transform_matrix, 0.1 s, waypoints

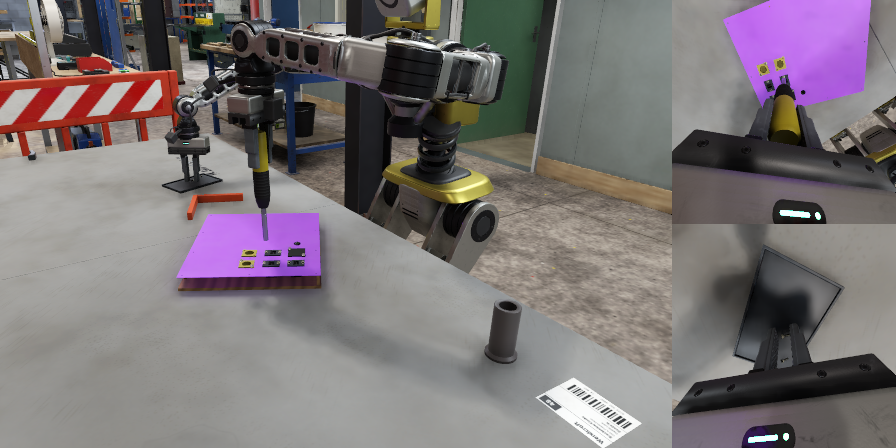R 401 -535 17, 4 6 -100, 80 -60 0, 18. L 452 74 226, 0 0 -100, -87 -50 0, 30. Base. Camera 836 921 485, -50 -77 -39, -84 55 0
right matrix: 0.594 0.803 0.037 0.401 0.802 -0.595 0.056 -0.535 0.067 -0.004 -0.998 0.017; gripper: 0.018
left matrix: 0.498 -0.867 0.000 0.452 -0.867 -0.498 -0.001 0.074 0.001 0.000 -1.000 0.226; gripper: 0.030
base: 0.000 0.000 0.000

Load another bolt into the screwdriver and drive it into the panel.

right matrix: 0.604 0.796 0.038 0.401 0.795 -0.605 0.052 -0.535 0.064 -0.001 -0.998 0.035
left matrix: 0.502 -0.865 0.000 0.452 -0.865 -0.502 -0.001 0.073 0.000 0.001 -1.000 0.228; gripper: 0.020
